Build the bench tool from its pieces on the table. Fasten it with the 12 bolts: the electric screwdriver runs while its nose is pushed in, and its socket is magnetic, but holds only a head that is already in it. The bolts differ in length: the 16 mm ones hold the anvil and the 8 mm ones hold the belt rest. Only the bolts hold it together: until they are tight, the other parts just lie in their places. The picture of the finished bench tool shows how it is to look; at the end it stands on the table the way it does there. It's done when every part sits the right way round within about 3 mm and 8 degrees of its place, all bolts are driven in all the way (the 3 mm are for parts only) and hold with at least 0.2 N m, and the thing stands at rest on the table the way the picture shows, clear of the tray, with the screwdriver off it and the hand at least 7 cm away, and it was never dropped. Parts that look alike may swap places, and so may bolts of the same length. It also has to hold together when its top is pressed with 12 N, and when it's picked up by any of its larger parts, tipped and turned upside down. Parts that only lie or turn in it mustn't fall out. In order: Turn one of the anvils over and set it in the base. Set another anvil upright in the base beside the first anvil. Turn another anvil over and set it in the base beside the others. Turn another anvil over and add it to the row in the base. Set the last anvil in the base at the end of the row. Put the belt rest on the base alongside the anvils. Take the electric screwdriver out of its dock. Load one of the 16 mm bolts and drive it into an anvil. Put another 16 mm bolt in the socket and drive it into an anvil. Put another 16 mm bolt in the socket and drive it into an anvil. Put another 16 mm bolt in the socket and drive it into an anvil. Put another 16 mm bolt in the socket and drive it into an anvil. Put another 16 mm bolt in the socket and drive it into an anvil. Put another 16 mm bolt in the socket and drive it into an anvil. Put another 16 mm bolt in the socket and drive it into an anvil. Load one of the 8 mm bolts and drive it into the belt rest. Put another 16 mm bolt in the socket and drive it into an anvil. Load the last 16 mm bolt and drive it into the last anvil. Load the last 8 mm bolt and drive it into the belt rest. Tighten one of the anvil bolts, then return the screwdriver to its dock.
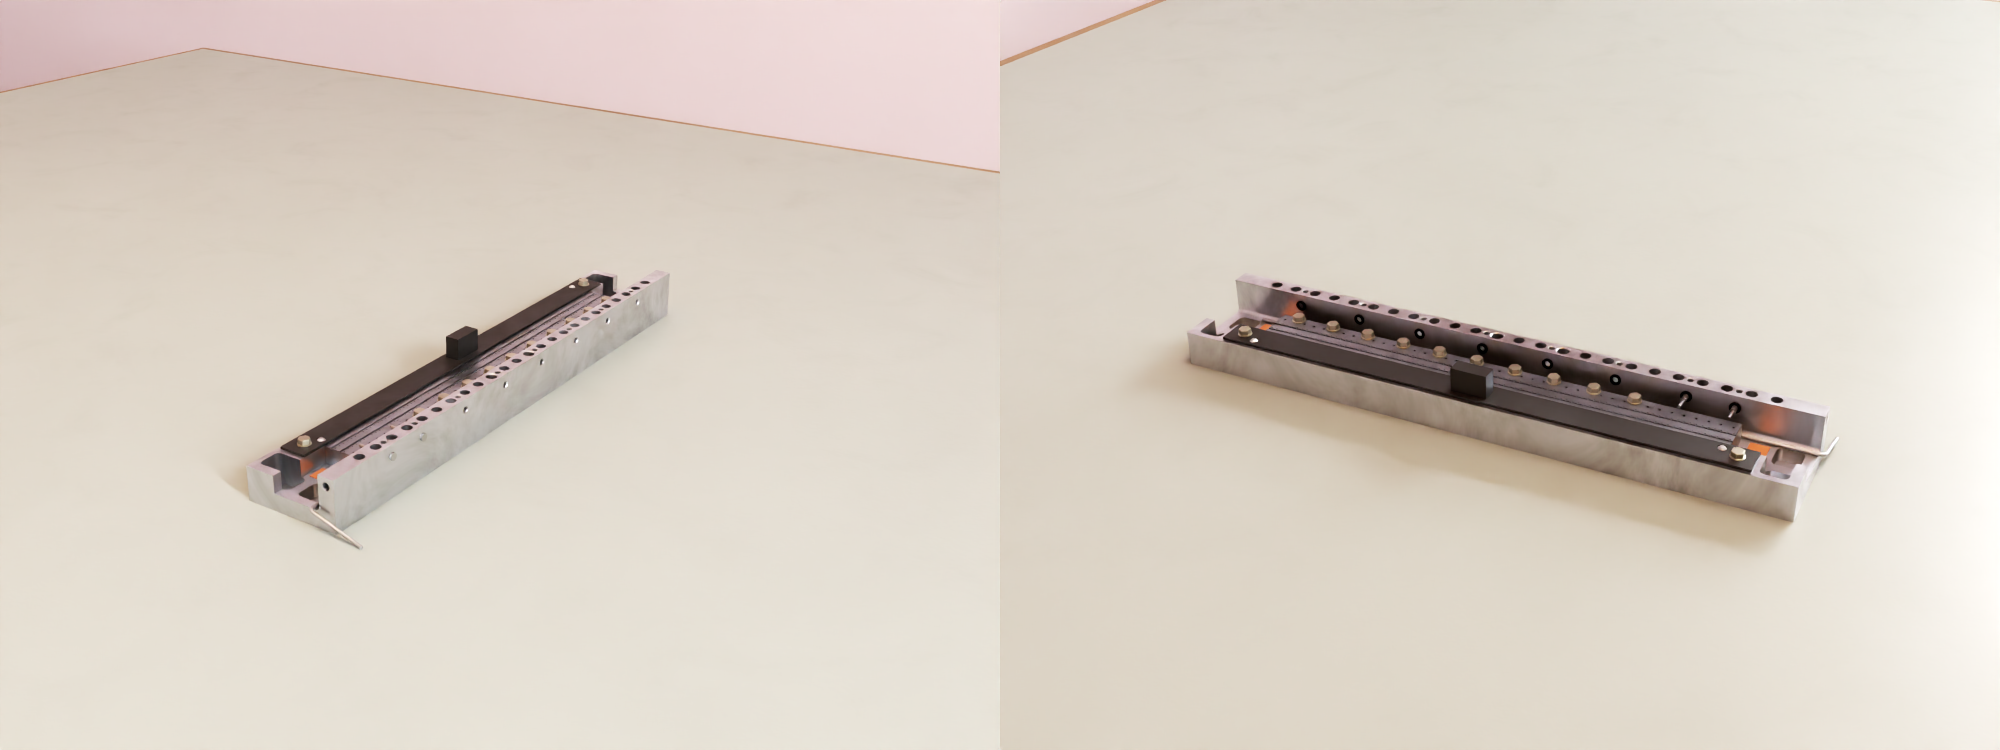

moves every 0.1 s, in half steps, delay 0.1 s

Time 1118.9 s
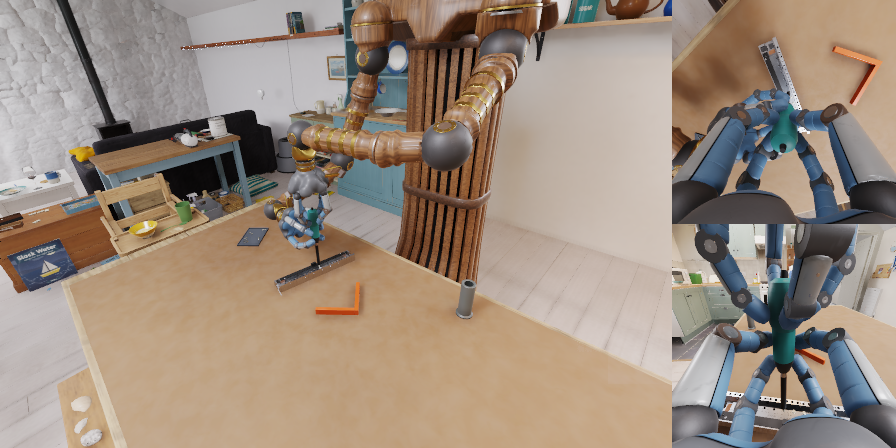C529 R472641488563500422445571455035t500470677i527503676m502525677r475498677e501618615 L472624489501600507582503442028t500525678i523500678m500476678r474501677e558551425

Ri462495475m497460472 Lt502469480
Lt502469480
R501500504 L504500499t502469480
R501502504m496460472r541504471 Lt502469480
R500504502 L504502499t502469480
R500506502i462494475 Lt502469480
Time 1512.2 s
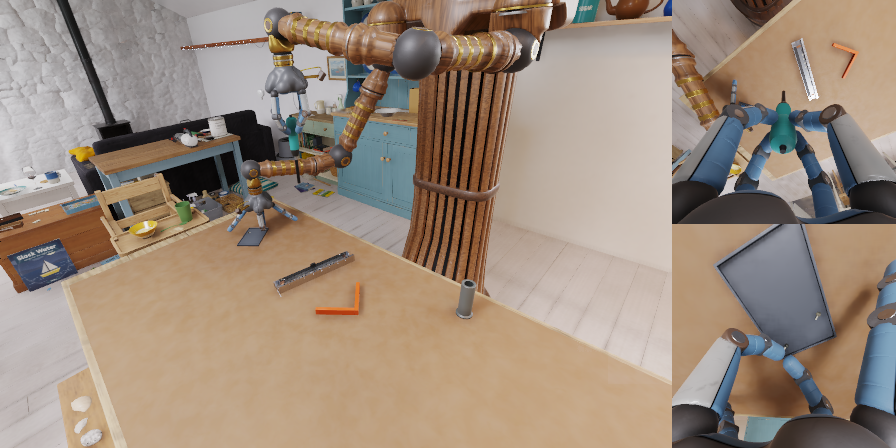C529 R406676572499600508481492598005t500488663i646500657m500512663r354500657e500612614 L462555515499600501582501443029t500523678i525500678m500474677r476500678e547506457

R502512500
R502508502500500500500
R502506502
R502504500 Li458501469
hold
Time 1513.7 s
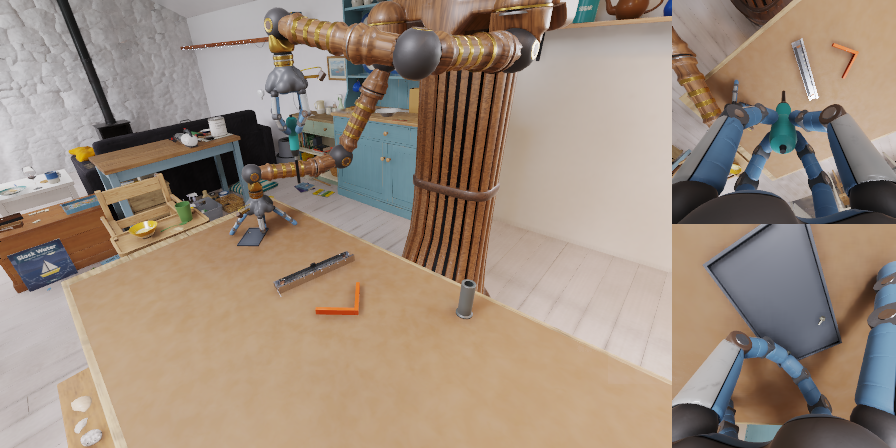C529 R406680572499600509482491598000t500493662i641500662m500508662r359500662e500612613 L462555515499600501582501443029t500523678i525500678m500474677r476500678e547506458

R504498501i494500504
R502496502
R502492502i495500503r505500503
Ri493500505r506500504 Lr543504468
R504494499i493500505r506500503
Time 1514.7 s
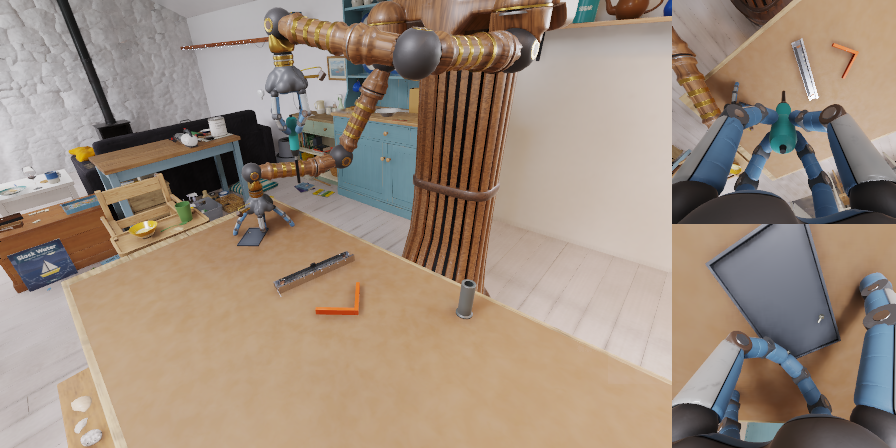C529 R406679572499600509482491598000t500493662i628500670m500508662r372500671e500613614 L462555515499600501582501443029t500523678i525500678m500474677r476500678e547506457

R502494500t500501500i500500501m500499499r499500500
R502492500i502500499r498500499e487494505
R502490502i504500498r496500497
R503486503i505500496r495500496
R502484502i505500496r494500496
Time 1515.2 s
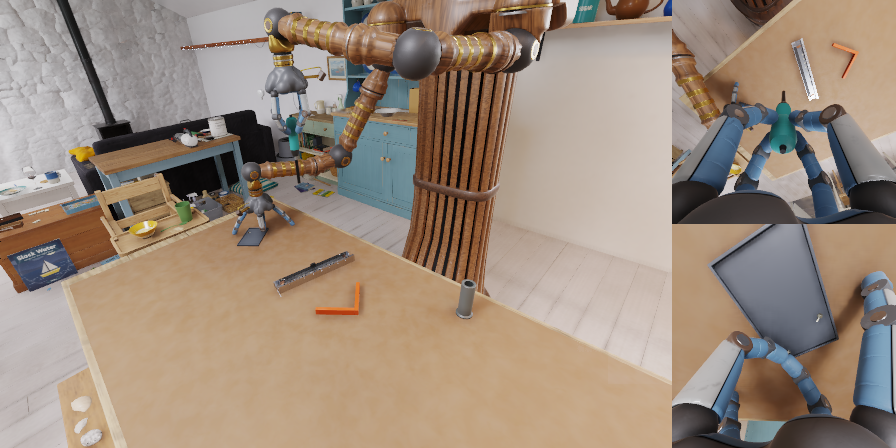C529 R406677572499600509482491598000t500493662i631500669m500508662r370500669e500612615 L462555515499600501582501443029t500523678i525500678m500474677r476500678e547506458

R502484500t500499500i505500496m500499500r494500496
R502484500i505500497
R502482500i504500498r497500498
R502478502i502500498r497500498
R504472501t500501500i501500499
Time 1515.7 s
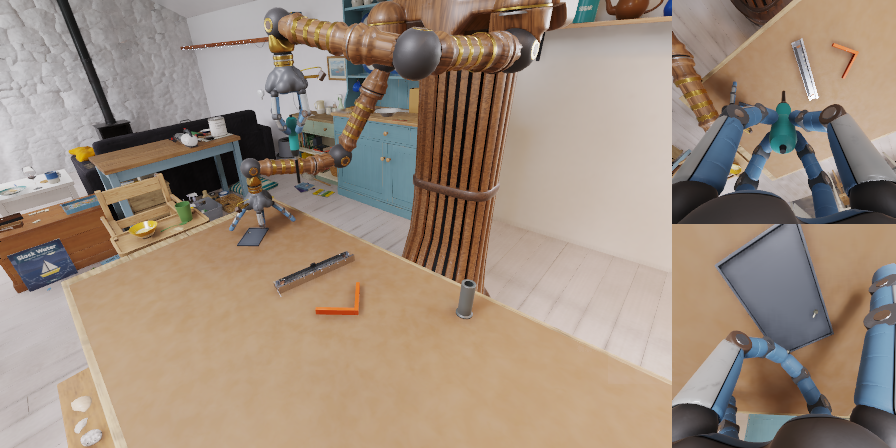C529 R406673572499600509482491598000t500493662i639500664m500507662r362500664e499612615 L462555515499600501582501443029t500523678i525500678m500474677r476500678e548506458

R504468501i503500497r499500499
R504468499
R502478500r499500499 Lm500540472
hold
hold
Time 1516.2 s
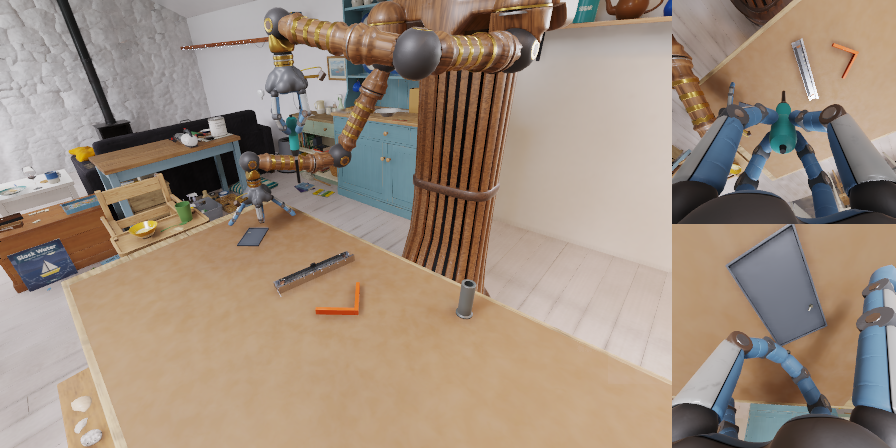C529 R406667572499600508482491598000t500493662i637500665m500508662r361500663e499612615 L462555515499600501582501443029t500523678i525500678m500474677r476500678e547506457

Lm499540472
hold
hold
hold
hold
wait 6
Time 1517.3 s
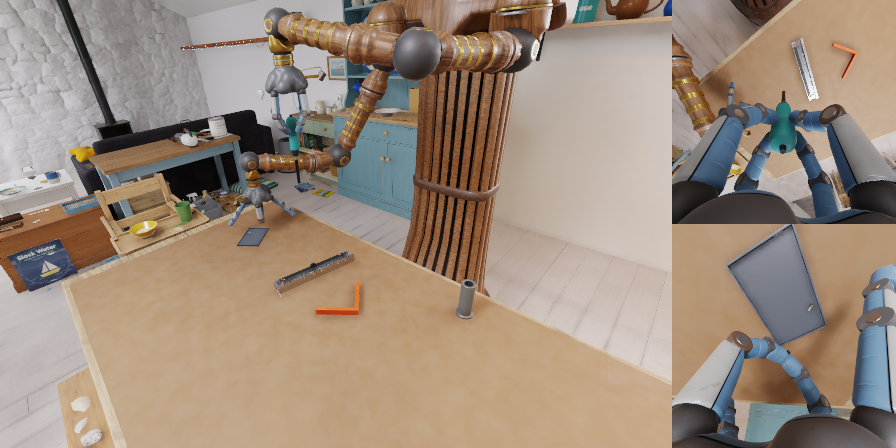C529 R406667572499600509482491598000t500493662i637500665m500507662r360500663e499612615 L462555515499600501582501443029t500523678i525500678m500474677r476500678e547506457

hold
Li457500468
hold
hold
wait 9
R502488500
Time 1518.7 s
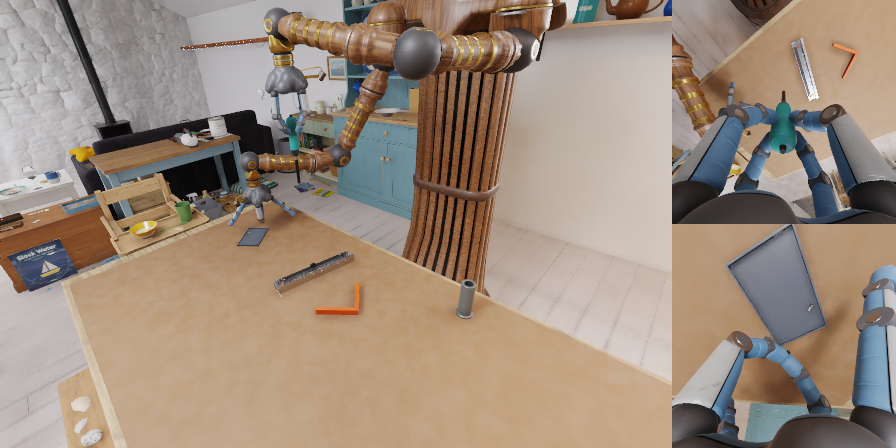C529 R406667572499600509482491598000t500493662i637500665m500507662r360500663e499612615 L462555515499600501582501443029t500523678i525500678m500474677r476500678e547506457

R504474499
R505458497497494497500
R511448494491488494500
R519456486481474486500
R528470478471462480500e477486515
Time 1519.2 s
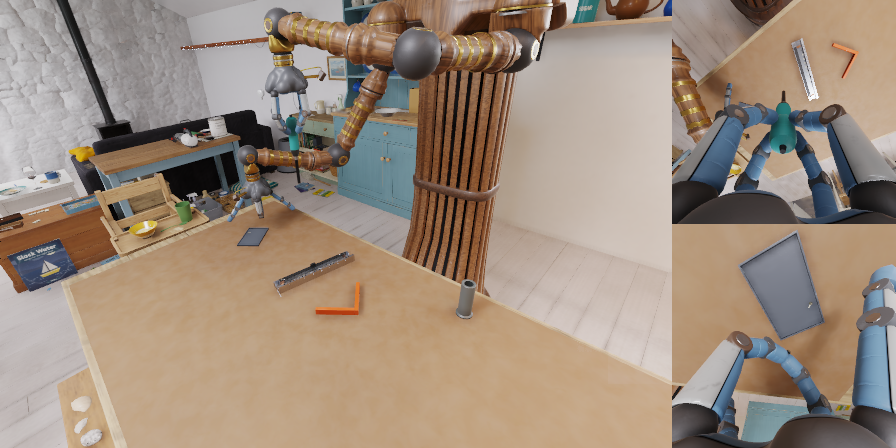C529 R407659571501600505477495597000t500493662i637500665m500507662r360500663e497611615 L462555514499600501582501443029t500523678i525500678m500474677r476500678e547506457

R531478475464456477500
R533480473459452478500
R533480473455452481500
R533480473454456483500
R535480470452458486500
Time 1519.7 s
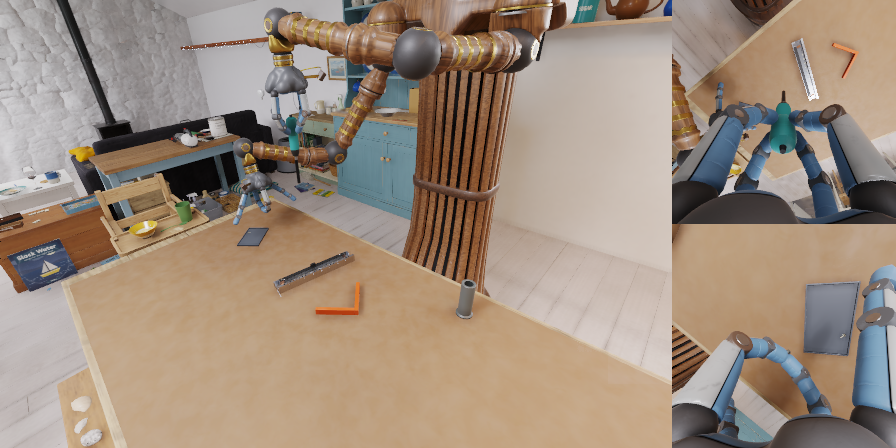C529 R415653563522595477442531575000t500493662i637500665m500507662r360500663e494609618 L462555515499600501582501443029t500523678i525500678m500474677r476500678e547506457

R535480470448458488500e484490512
R535480470447460493500e483486528
R535482470446462495500e484484538
R537482470442466498500e486486540
R539482471440468498500e487488537
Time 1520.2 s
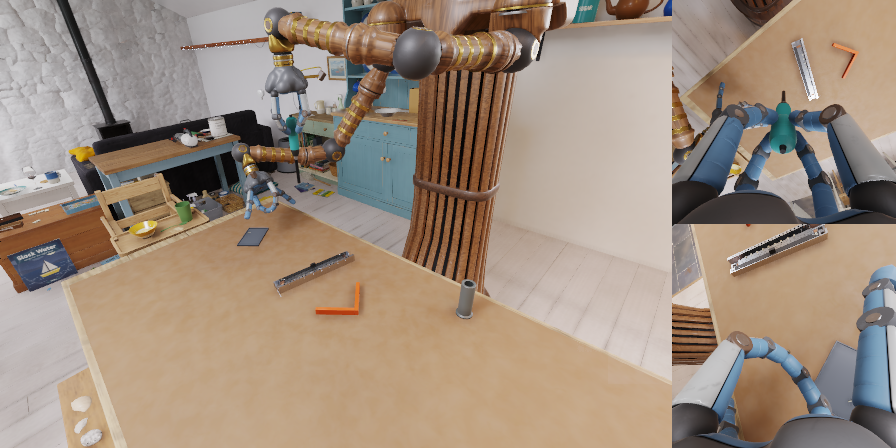C529 R425647554544575451425561526000t500493662i637500665m500507662r360500663e492607624 L462555515499600501582501443029t500523678i525500678m500474677r476500678e548506457

R539482471439472501500e491490526
R535482472437476503500
R535482472438480505500
R537484470436482507500
R534484468436486507500
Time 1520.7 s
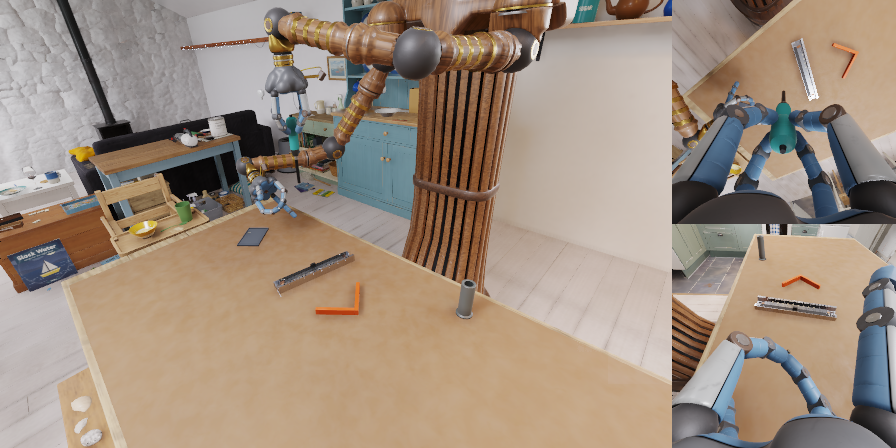C529 R435642545558542430424558471000t500493662i637500665m500507662r360500663e493607628 L462555515499600501582501443029t500523678i525500678m500474677r476500678e548506457

R534484468437490509500
R537484470437494509500
R538484469437498509500
R543482462439502511500
R551480452445504510500e520512471
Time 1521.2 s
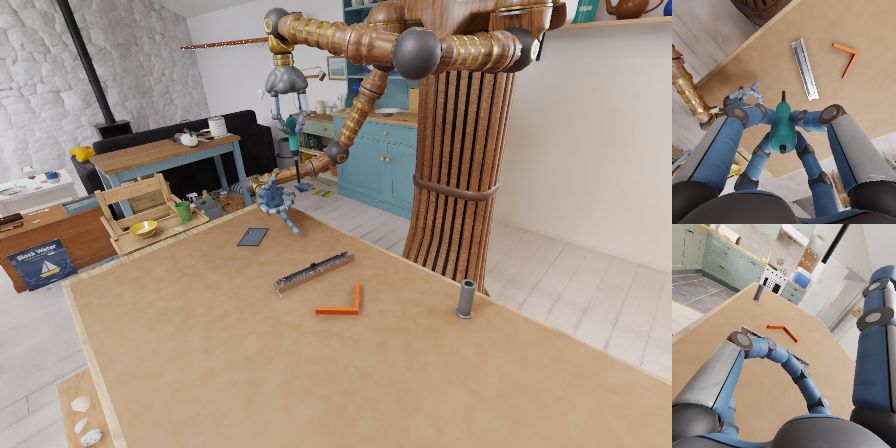C529 R443637538563506422424526441000t500493662i637500665m500507662r360500663e497611621 L462555515499600501582501443029t500523678i525500678m500474677r476500678e548506457

R554482446464502506500
R552484444484500503500 Lr543505468
R545486450496500501500
R538488457
R528492469 Lt501470480
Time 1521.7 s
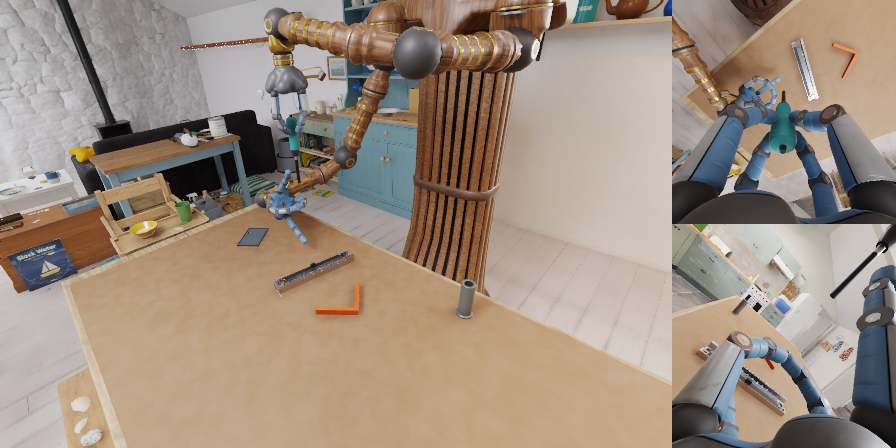C529 R456631523562483424422500437000t500493662i637500665m500507662r360500663e506615615 L462555514499600501582501443029t500523678i525500678m500474677r476500678e547506457

R520494477 Lt501470480m499540473
R514496487 Lt501470480
Lt501470480
R504498499 Lt501470480
Lt501470480
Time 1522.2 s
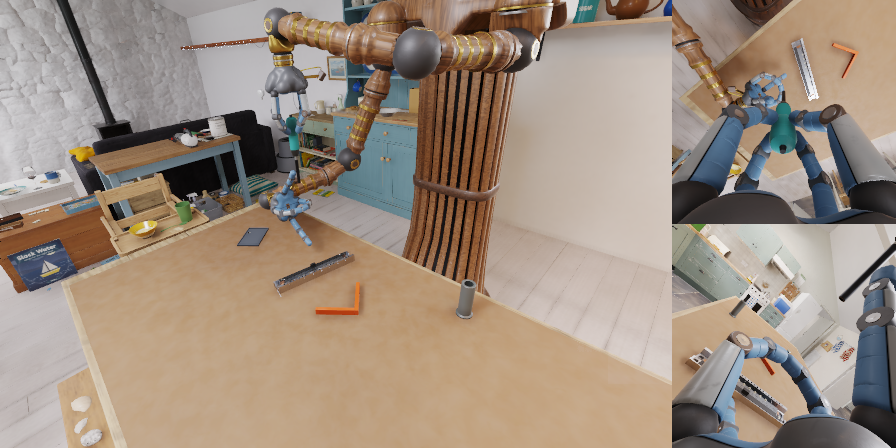C529 R461630517562483423422500437000t500493662i637500665m500507662r360500663e510617613 L462555515499600501582501443029t500523678i525500678m500474677r476500678e547506458

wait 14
L504506499500504500500r543504468
L502522500500508500500
L502538500502510500500
L502546500500512500500
L502548500500512502500
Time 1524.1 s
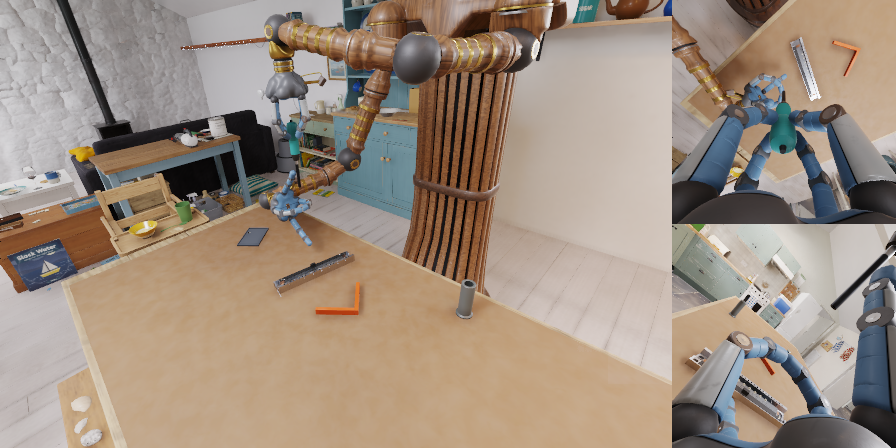C529 R461630517562483423422500437000t500493662i637500665m500507662r360500663e510617613 L461560515500600501579501439029t500523678i525500678m500474677r476500678e547509457

L502546502500512502500
L504538499500510500500e500520500
Re490498502 L502530500500508500500
L502518500
L504510501500504502500
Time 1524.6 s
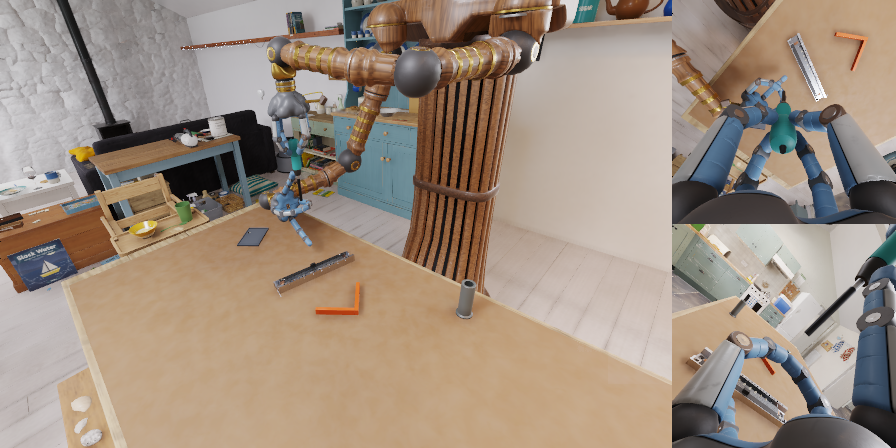C529 R461630517562483423422501437000t500493662i637500665m500507662r360500663e510618614 L461572514500600501573501431029t500523678i525500678m500474677r476500678e548516457

L504508501
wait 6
L504496499
hold
hold
hold
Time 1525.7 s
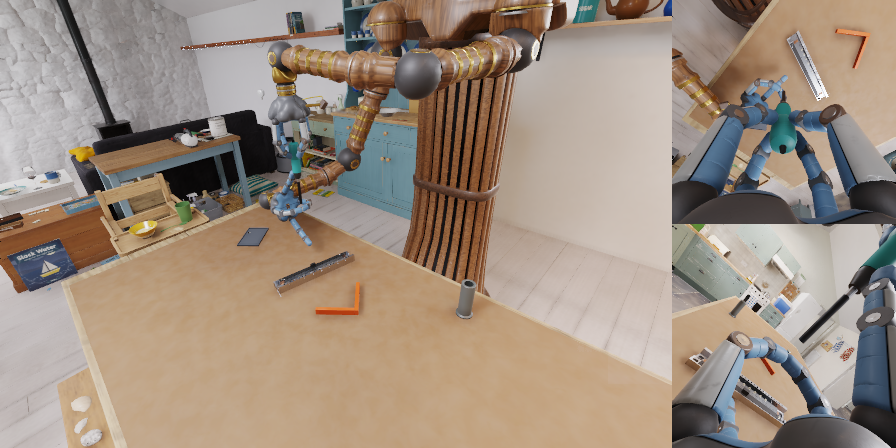C529 R461630517562483423422500437000t500493662i637500665m500507662r360500663e509617614 L461575514499600502571502430029t500523678i525500678m500474677r476500678e548517456

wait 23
R503494497
R503490493
R502486491500500502500
R504486491
R505488493502500502500
R503488495
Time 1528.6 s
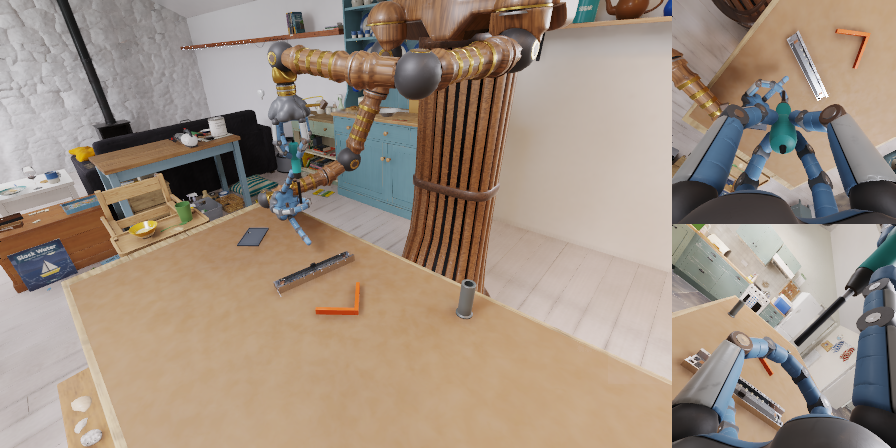C529 R461628515562483423422500437000t500493662i637500665m500507662r360500663e509617613 L461575514499600502571502430029t500523678i525500678m500474677r476500678e548517456

R503488497
R504490499
R504492499
R502492500
R502492502
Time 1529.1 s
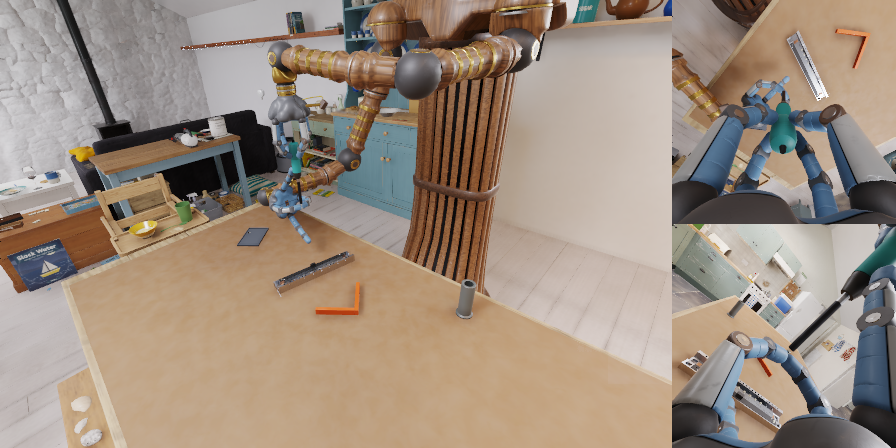C529 R461626515562484423422500437000t500493662i637500665m500507662r360500663e510617613 L461575514499600502571502430029t500523678i525500678m500474677r476500678e548517456

R502490502
hold
R502492500
hold
hold
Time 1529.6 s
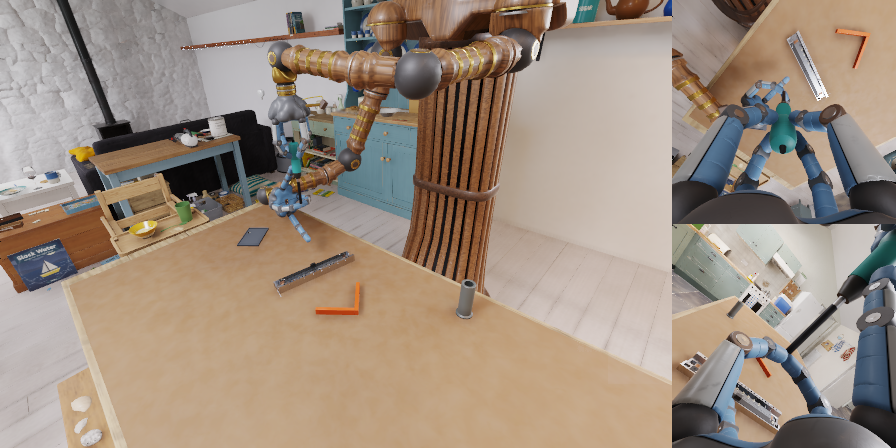C529 R461625515562484423422500437000t500493663i637500665m500508663r360500663e510617613 L461575514499600502571502430029t500523678i525500678m500474677r476500678e548517456

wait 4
R504500501
R504502499
R504506499
R504508501
hold
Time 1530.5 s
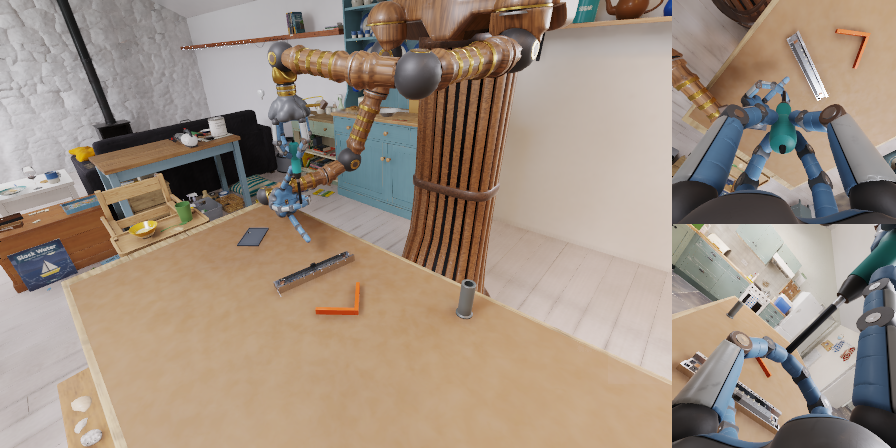C529 R460625515562484423422500437000t500493663i637500665m500508663r360500663e510617613 L461575514499600502571502430029t500523678i525500678m500474677r476500678e548517456

hold
hold
hold
hold
hold
hold
hold
hold
L504496499500500500500
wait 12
Lm500540473
hold
hold
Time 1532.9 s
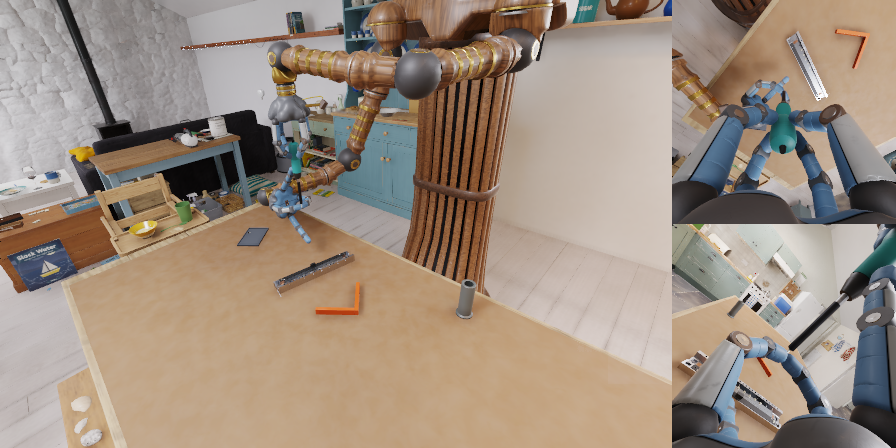C529 R461626515562484423422500437000t500493663i637500665m500508663r360500663e510617613 L461575514500600501571501430029t500523678i525500678m500474677r476500678e548517457

R502500500i505500496
Ri502500499m500499500
Rt500499500i499500500m500501500
Ri498500502
Rt500497500i498500502m500503500
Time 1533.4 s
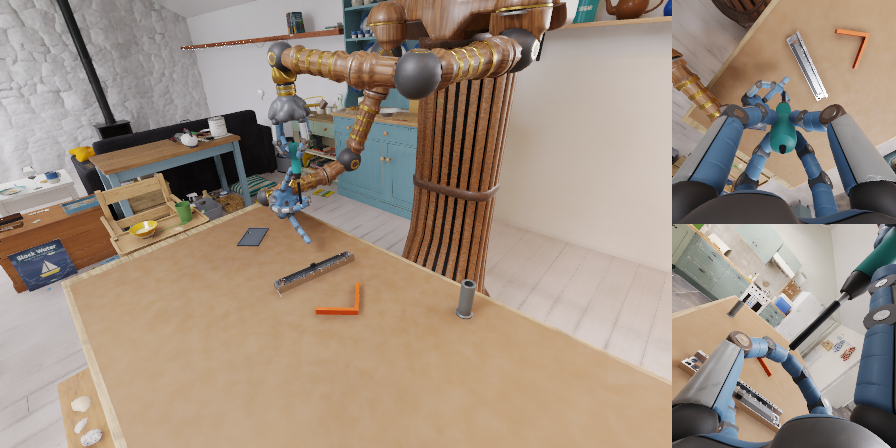C529 R460626515562484423422500437000t500492663i637500665m500508663r360500663e510617613 L461575514500600501571501430029t500523678i525500678m500474677r476500678e548517457

Rt500497500i501500500m500503500
Rt500497500i504500497r497500498
Ri506500495r496500496
Ri507500494r496500496
R501500506r498500498
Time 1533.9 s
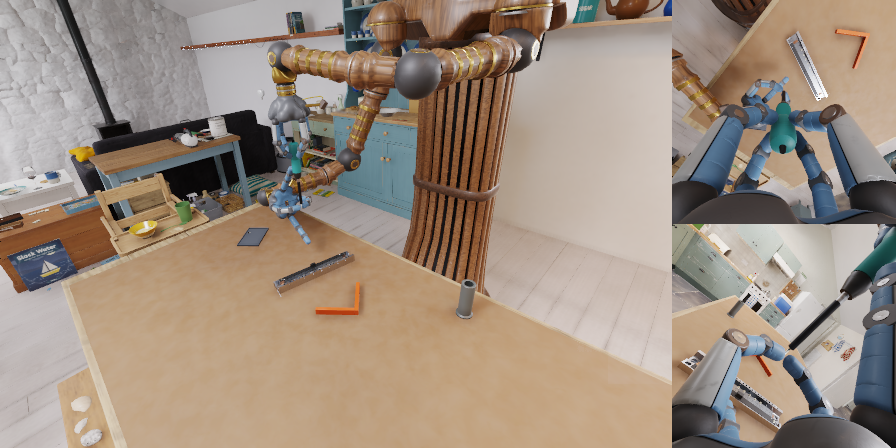C529 R460626515562484423422500437004t500488663i642500661m500511663r357500661e510617613 L461575514500600502571501430029t500523678i525500678m500474677r476500678e548517457

R498502511i503500497r495500496
R495502513r495500496
R491504516i502500498r496500496
R483504524i504500496
R478504533502500500500i504500496r498500498
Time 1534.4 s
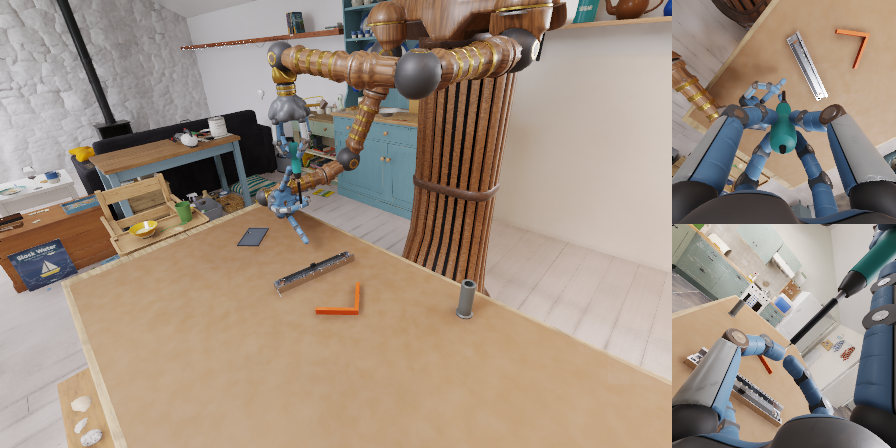C529 R459627517562484423422500437004t500488663i643500660m500511663r355500659e508616614 L461575514500600502571501430029t500523678i525500678m500474677r476500678e548517457

R488510539512498491500r497500497 L516508497500498500500
R506520538526496478500i504500496 L530522489500496500500
R530526524538494467500i503500497r496500496 L545538482500492500500
R548528512545492464500 L557550478500490500500
R552528505545494464500r497500497e540514506 L564560472500490498500
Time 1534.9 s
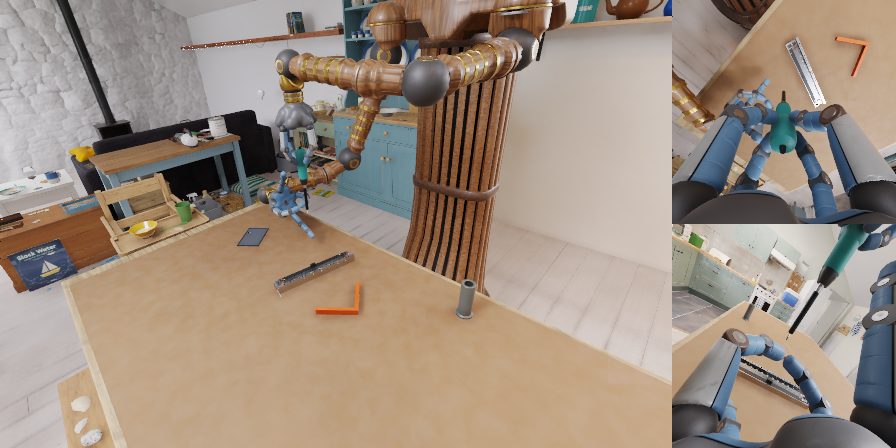C529 R459633527562490422427529438004t500488663i643500661m500512663r357500661e510617617 L467581512499600501574501433029t500523678i525500678m500474677r476500678e552521452

R546526507540496467500i503500497 L566566472500490498500
R538522506533498473500 L564566472500488498500e547542463
R532516506528498478500r497500497 L564566472500488498500
R524510505521498483500i503500497 L558564473500492498500
R517506503514498487500r497500497 L549560479500494498500m499539473e540536477
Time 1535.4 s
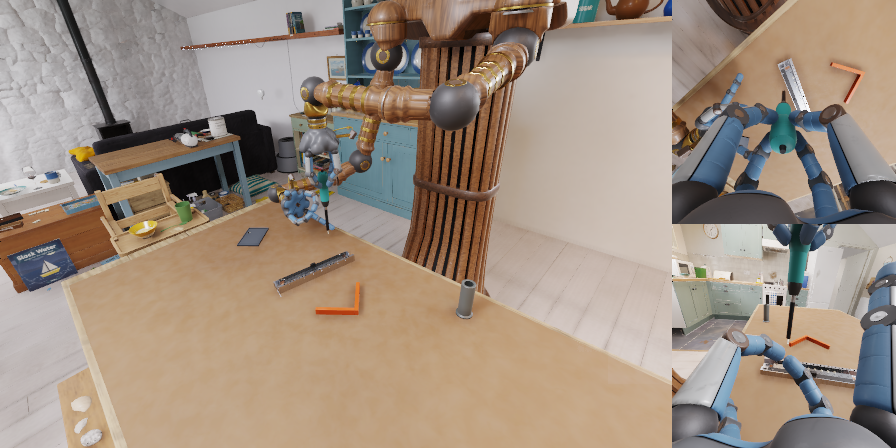C529 R469640528562499422442566453004t500488663i641500662m500512663r359500662e522621616 L484600504500600501581500441029t500523678i525500678m500474677r476500678e566533441

R510504500507498492500i503500497r497500497 L540554485
R504500501i503500497r497500497 L532546487
Ri503500497r494500494 L523538493
Ri507500494 L517532494
L510528498
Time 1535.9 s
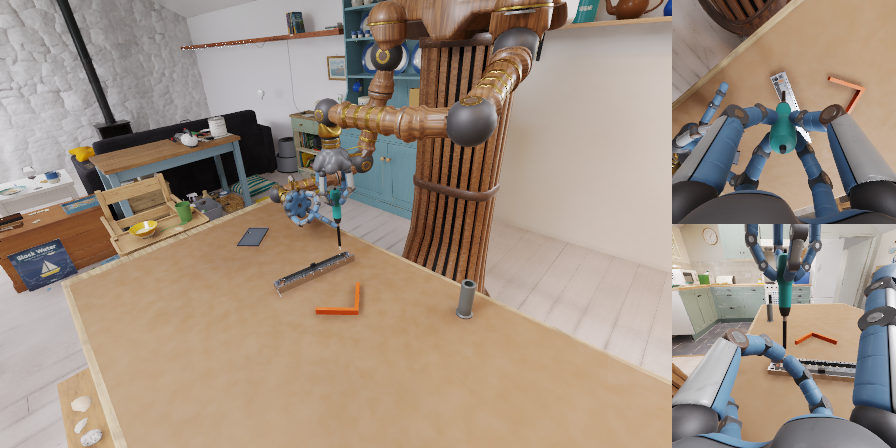C529 R471641528563500422445571455004t500488663i639500664m500512663r361500663e524621616 L493614501501600501582500443029t500523678i525500678m500474677r476500678e574542437

Ri508500493 L506526499e502510502
Ri503500497 L504522499
L502514500
L502506500
hold
